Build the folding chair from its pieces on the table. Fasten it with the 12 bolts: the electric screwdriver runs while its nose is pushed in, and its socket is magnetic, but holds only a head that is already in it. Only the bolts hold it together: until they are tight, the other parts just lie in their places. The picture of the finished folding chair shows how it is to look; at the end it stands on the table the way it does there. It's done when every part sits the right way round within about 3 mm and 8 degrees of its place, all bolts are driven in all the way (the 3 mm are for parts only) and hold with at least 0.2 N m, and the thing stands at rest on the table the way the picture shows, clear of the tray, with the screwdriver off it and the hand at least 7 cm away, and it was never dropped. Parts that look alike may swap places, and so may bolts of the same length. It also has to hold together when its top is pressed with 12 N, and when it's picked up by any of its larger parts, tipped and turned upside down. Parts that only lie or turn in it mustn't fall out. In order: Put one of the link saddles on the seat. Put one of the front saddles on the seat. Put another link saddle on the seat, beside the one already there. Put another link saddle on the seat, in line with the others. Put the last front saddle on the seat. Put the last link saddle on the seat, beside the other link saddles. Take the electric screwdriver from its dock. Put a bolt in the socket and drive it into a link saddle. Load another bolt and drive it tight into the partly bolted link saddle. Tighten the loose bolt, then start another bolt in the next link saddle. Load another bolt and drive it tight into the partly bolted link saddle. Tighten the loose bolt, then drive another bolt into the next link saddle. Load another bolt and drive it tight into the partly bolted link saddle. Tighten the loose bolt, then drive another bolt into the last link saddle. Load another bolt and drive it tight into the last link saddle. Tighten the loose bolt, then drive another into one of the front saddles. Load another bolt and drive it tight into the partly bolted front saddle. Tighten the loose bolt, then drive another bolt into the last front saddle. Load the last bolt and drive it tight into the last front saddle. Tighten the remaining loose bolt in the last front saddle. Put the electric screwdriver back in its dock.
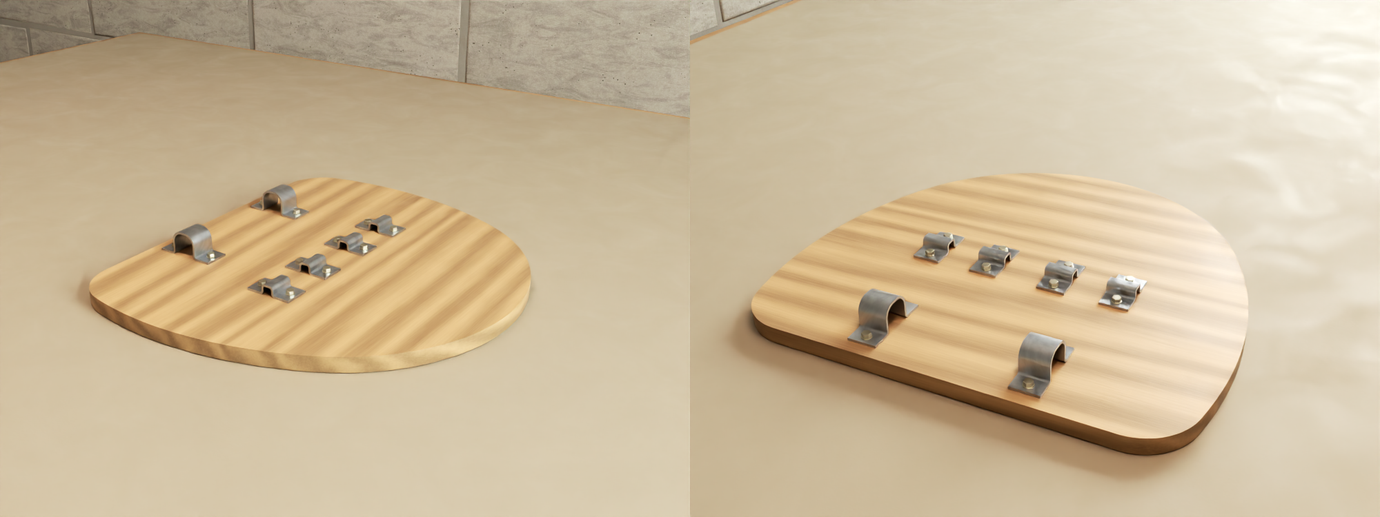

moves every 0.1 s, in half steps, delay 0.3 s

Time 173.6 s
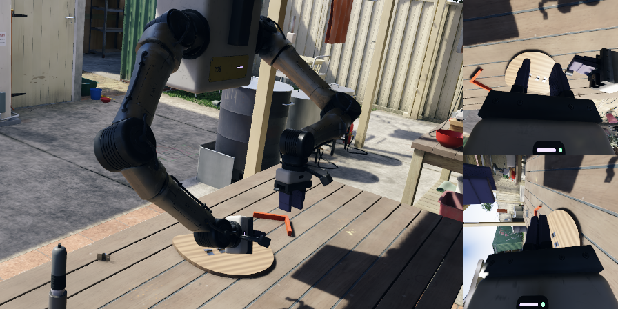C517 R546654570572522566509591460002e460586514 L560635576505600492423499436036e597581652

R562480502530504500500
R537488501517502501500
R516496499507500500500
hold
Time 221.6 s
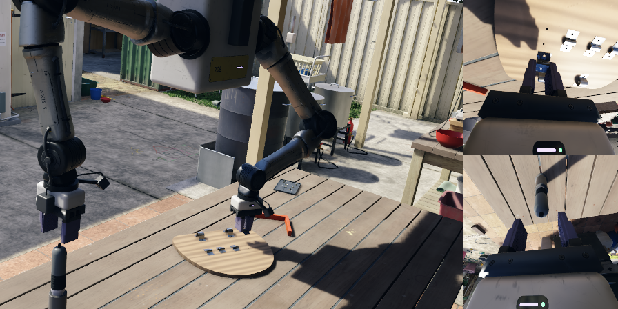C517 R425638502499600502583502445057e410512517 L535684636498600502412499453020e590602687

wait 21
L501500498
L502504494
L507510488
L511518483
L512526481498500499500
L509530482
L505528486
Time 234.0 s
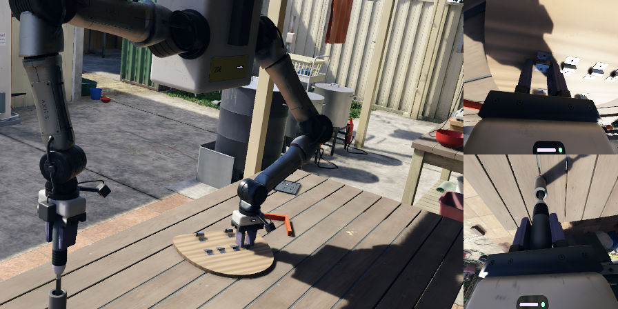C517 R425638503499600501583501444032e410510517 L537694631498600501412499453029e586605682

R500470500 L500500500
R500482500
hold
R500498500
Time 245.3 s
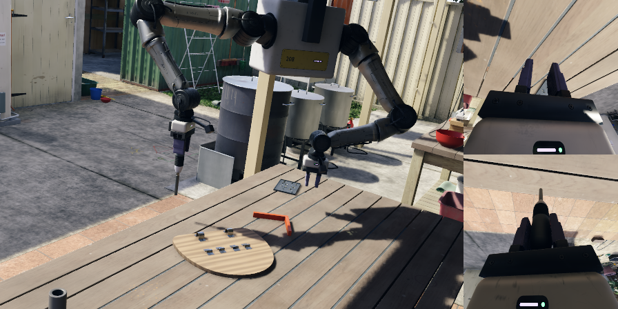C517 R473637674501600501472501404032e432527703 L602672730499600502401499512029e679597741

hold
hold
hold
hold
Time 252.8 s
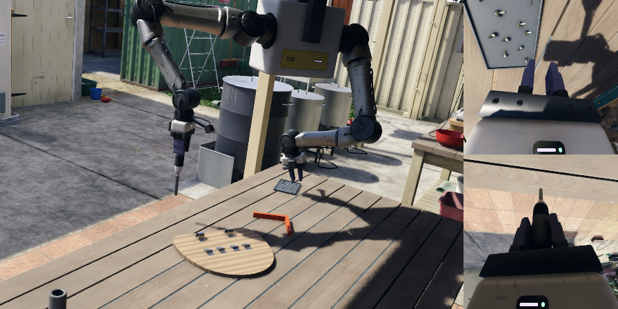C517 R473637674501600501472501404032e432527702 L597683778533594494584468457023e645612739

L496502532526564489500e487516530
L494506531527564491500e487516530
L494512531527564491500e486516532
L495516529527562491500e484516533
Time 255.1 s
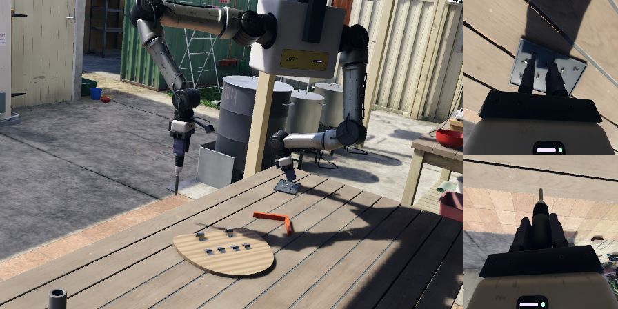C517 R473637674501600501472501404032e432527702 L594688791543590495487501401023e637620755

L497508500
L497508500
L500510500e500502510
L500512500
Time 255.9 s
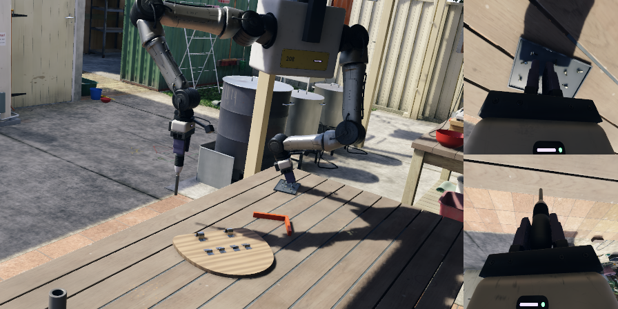C517 R473637674501600501472501404032e432527702 L594692791543590495487501401011e637621756

L500504500500500500496
hold
L499502502
L500502500500500500504
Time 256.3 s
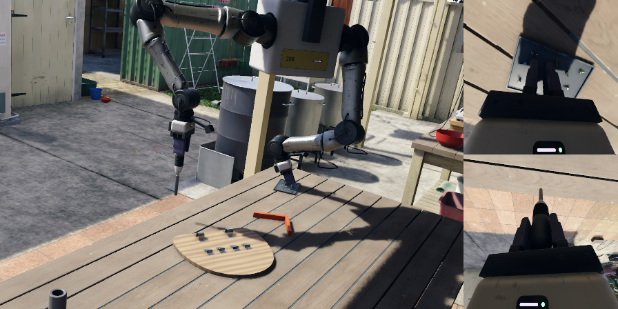C517 R473637674501600501472501404032e432527702 L594693791543590495487501401014e636621757

L500504500
hold
L500504500
L501504498500500500497
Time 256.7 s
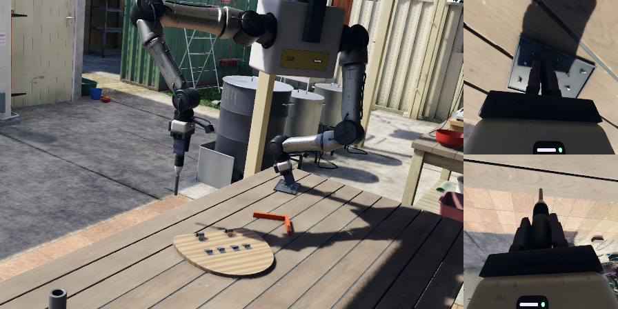C517 R473637674501600501472501404032e432527702 L594694791543590495487501401008e636621757

hold
hold
L500504500500500500497
hold
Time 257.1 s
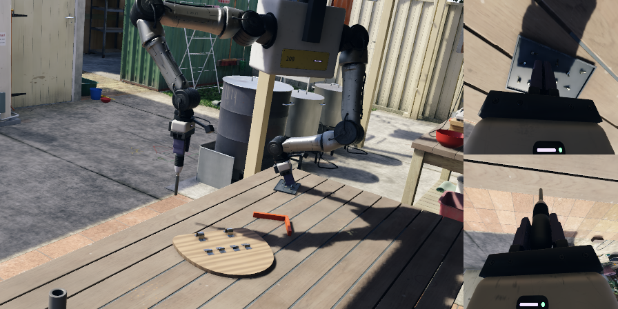C517 R473637674501600501472501404032e432527702 L594694791543590495487501401002e636621757

hold
L502504501500500500504
hold
hold
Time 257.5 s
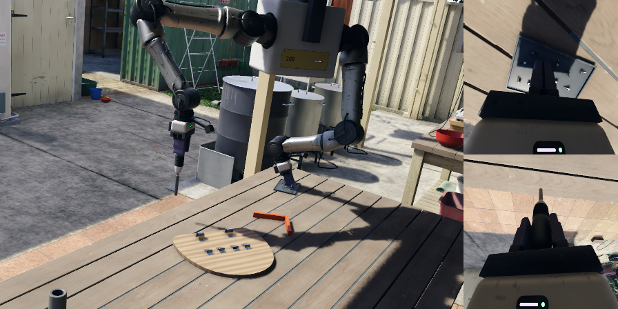C517 R473637674501600501472501404032e432527702 L594694791543590495487500401002e636621757

L502502501
L502498501
L502488501
L501478498
L501474498e511498496
L501474498
L500478500
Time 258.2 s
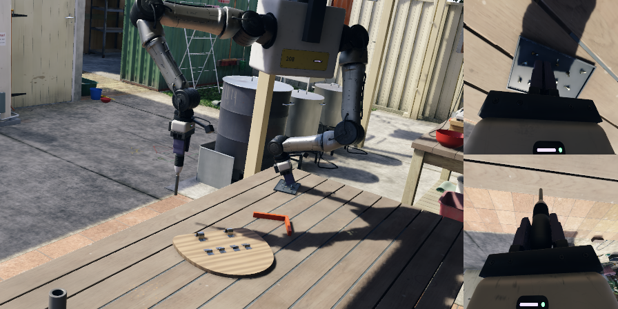C517 R473637674501600501472501404032e432527702 L594692792543590495487501401002e636621756

L498484499
L498492499
hold
hold
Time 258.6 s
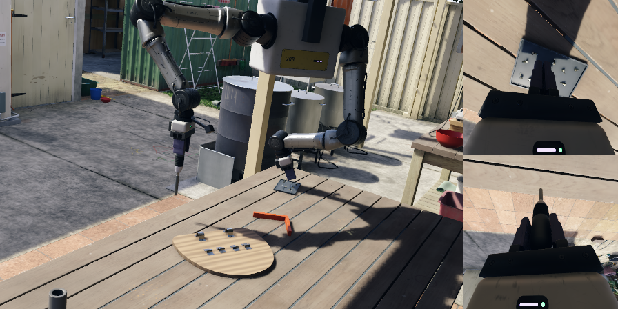C517 R473637674501600501472501404032e432527702 L594687791543590495487501401002e638620755

hold
hold
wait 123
L500498500
L500490500
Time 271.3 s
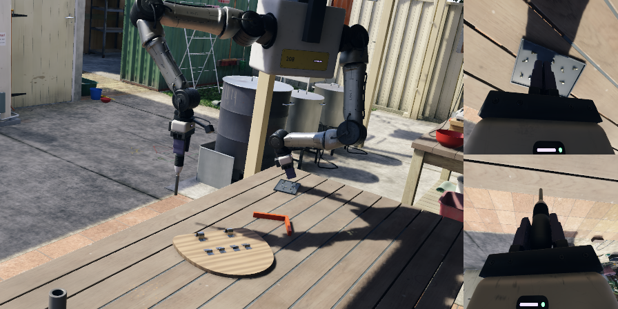C517 R473637674501600501472501404032e432527702 L594687791543590495487501401002e638620755

L500480500
L498466499
L498454499
L500456500
L500468500
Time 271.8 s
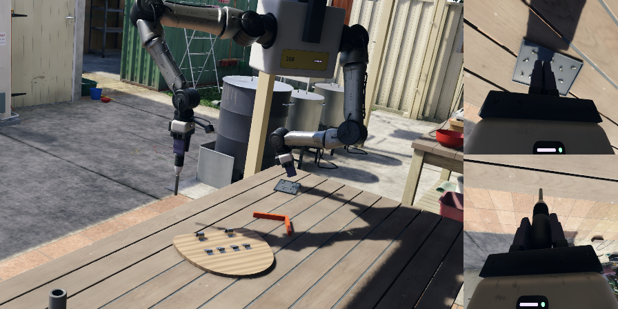C517 R473637674501600501472501404032e432527702 L594682791543590495487501401002e639620754

L500484500
hold
L500500500
hold
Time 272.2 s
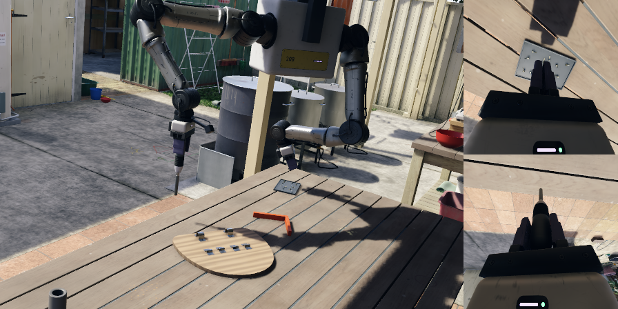C517 R473637674501600501472501404032e432527702 L594675791543590495487501401002e639619752

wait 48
L500500503503498500500
L500500507508494499500
L501502516515486497500
L502504527525478497500
L500504536535468497500
L497498540542458494500
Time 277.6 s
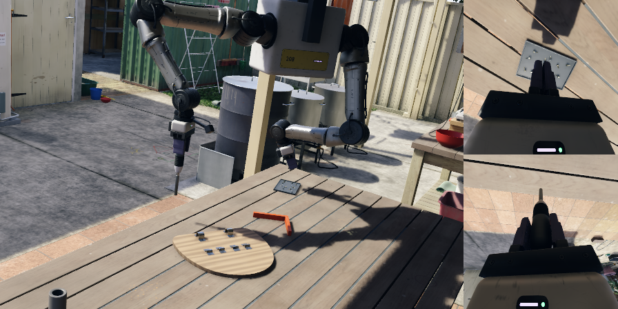C517 R473637674501600501472501404032e432527702 L594675792544590500490505401002e640619753

L490492543545452494500
L480486540543450493500
L471482531542448492500
L463476522539446492500e520504543
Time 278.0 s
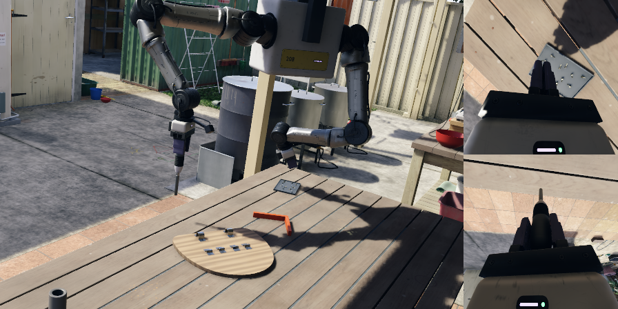C517 R473637674501600501472501404032e432527702 L594676800543584535516531406002e647620759

L459472511537444491500
L452470504536444490500
L448470493534442488500
L443470482531442489500
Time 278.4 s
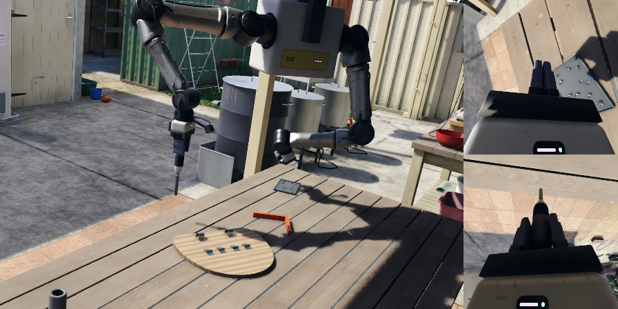C517 R472637674501600501472501404032e432527702 L588671806526565571551553432002e651621767

L443470472533442487500
L441472462531442486500
L441474455528444486500
L447478454524450485500
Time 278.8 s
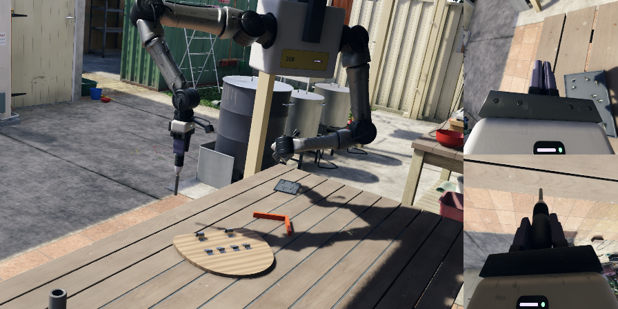C517 R473637674501600501472501404032e432527702 L577665805496544590576559474002e653621774

L458482460520458487500
L469488471513470493500
L483492482508482496500e498502516
L493496492504492498500
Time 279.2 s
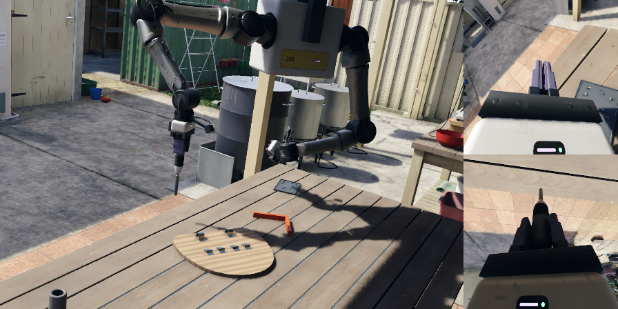C517 R473637674501600501472501404032e432527702 L565659796464528589584551518002e652622778

hold
hold
hold
hold
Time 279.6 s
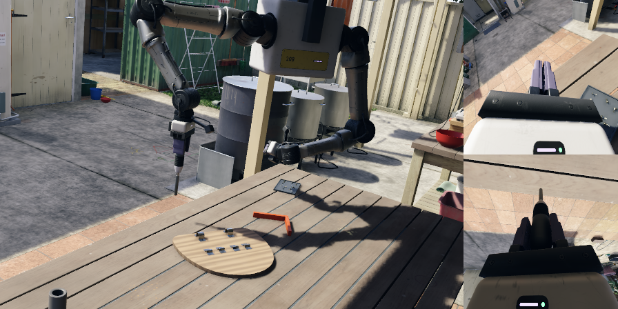C517 R473637674501600501472501404032e432527702 L561658793455524586583547530002e652622780

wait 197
L497498498500498500500
L491494488504492501500
L484488475509484502500
L474482455515474504500
L467474437519464505500
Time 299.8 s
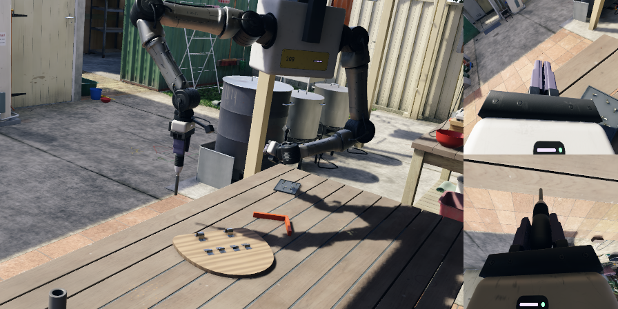C517 R473637674501600501472501404032e432527702 L561657792453523585582547532002e652622780

L461470420525454507500
L461466410528450506500
L464466399531448506500
L471468393532448504500
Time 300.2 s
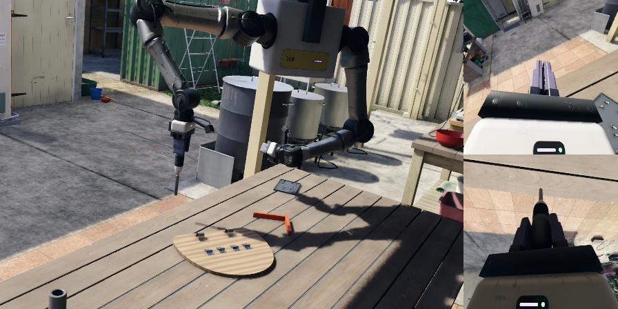C517 R473637674501600501472501404032e432527702 L554652780432511573569543558002e650622783

L479474389533448503500
L486478386533448500500
L493480384533450500500
L500484384534452501500
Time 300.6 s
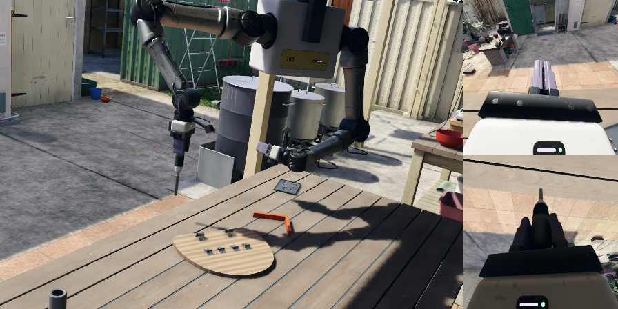C517 R473637674501600501472501404032e432527702 L547645758410495543540528587002e647623786

L510490384537452501500
L518494385537452501500
L523500384538454499500
L529504386537456498500
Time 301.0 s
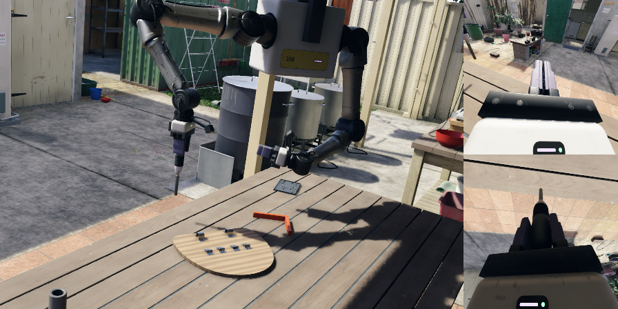C517 R472637674501600501472501404032e432527702 L547642733401488507507504600002e643624787

L538508388535456497500
L545512391532458492500
L553518395528458486500
L559522399523458483500
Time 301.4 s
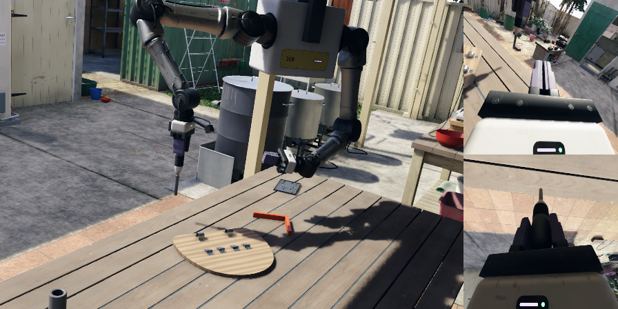C517 R472637674501600501472501404032e432527702 L553642709404492472475477594002e640625786

L562526406520460480500
L561528413519462479500
L561522423517466481500
L561518431516468482500
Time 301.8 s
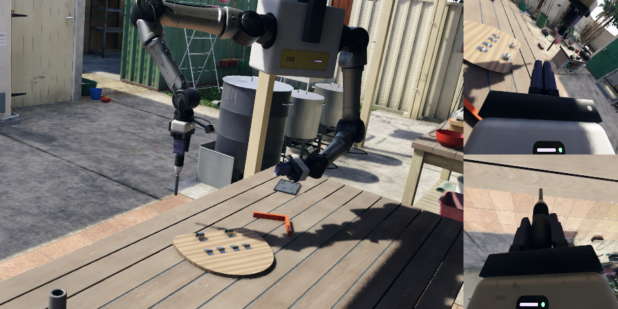C517 R472637674501600501472501404032e432527702 L564647687417510446446466577002e645624779

R507498500 L569516432515468484500e605430369
R519496502 L586520430517464481500e584426380
R540494508 L594526433523460480500
R559490512 L598526441523458480500
